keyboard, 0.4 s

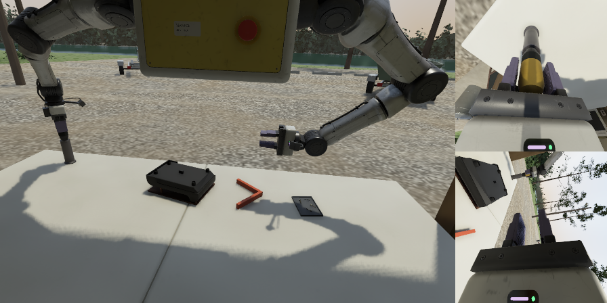R 135 293 794, -99 -1 13, 1 -100 1, 27. L -721 356 1024, 0 100 1, 61 0 -79, 43. Base. Camera 1287, 1 40 92, 100 -3 0

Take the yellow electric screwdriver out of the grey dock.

R> i1 L> r2 x16
